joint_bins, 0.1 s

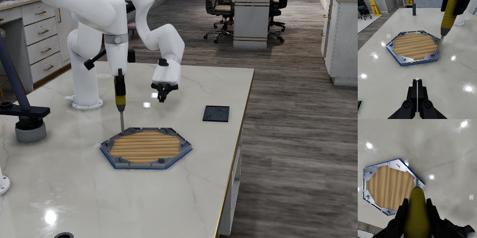R joints 81 4 -25 120 2 56 -151, 316 68 184, 0 0 -100, -45 89 0, 34. L joints -44 11 27 143 57 66 -150, 408 255 93, 0 -85 -53, -100 0 0, 2. Camera 814 -1153 620, -22 89 -39, 97 23 -2

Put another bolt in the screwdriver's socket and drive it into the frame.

128 128 128 128 128 128 128 1 128 128 128 128 128 128 128 0
